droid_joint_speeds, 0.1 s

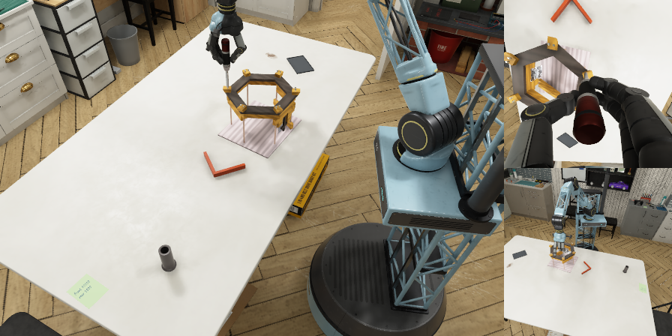R joints 51 39 35 80 -21 67 2, 728 -367 345, 4 2 -100, 96 -28 3, 16, tips 0 -23 174, 30 10 176, 0 16 177, -30 95 176. Torso joints 505. Base. Camera 464 934 1154, 9 -67 -73, -99 -13 0

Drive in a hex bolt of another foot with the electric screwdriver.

[0.00, 0.01, -0.01, 0.02, 0.00, -0.03, 0.00, 0.99, 0.000, 0.000, 0.000, 0.000, 0.000, 0.000, 0.000, 0.000, 0.000, 0.000, 0.000, 0.000, 0.000, 0.000, 0.000, 0.00]
